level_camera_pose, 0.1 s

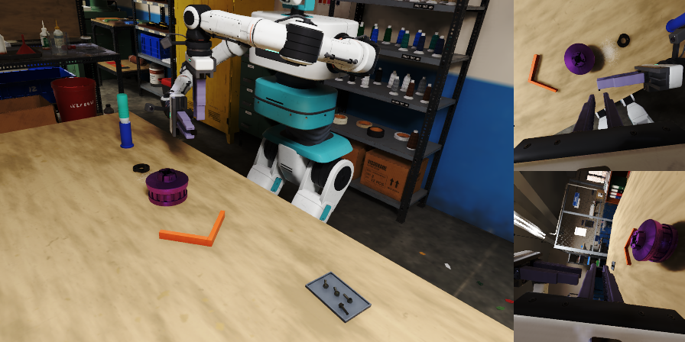R -173 410 1034, 40 1 -92, -3 100 0, 16. L -144 355 1034, 0 100 0, -37 0 93, 21. Base. Camera 1337, 3 46 89, 100 -6 0
R457602508540501408497600500016 L464589509500600500463500593021 B500500500

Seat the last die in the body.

R456602508537500407500600500009
